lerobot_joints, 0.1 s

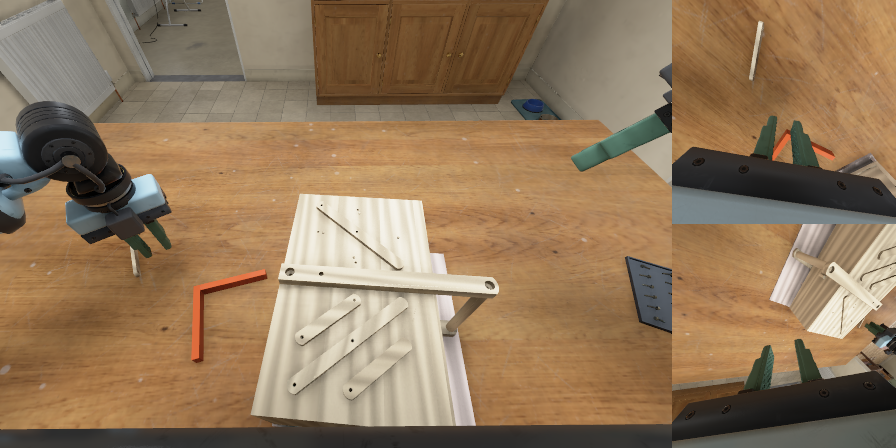R joints 107 70 -49 113 108 -90 12, 470 -302 292, 21 45 -87, -58 77 25, 30. L joints 111 60 -83 111 -95 91 82, 478 308 99, -1 0 -100, 53 -85 0, 21. Torso joints 364. Base. Camera 205 0 499, 62 0 -78, -1 -100 0
{"right_j1.pos": 106.9, "right_j2.pos": 69.9, "right_j3.pos": -48.7, "right_j4.pos": 112.7, "right_j5.pos": 107.8, "right_j6.pos": -90.2, "right_j7.pos": 12.0, "right_grip.pos": 28, "left_j1.pos": 110.6, "left_j2.pos": 60.1, "left_j3.pos": -83.0, "left_j4.pos": 110.8, "left_j5.pos": -94.7, "left_j6.pos": 90.6, "left_j7.pos": 82.4, "left_grip.pos": 19, "t1.pos": 364.3, "forward.pos": 0.0, "left.pos": 0.0, "turn_left.pos": 0.0}

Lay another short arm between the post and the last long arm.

{"right_j1.pos": 106.9, "right_j2.pos": 69.9, "right_j3.pos": -48.7, "right_j4.pos": 112.7, "right_j5.pos": 107.8, "right_j6.pos": -90.2, "right_j7.pos": 12.0, "right_grip.pos": 28, "left_j1.pos": 107.9, "left_j2.pos": 64.5, "left_j3.pos": -83.3, "left_j4.pos": 107.4, "left_j5.pos": -96.5, "left_j6.pos": 87.8, "left_j7.pos": 72.8, "left_grip.pos": 19, "t1.pos": 364.3, "forward.pos": -0.2, "left.pos": -0.2, "turn_left.pos": 0.0}
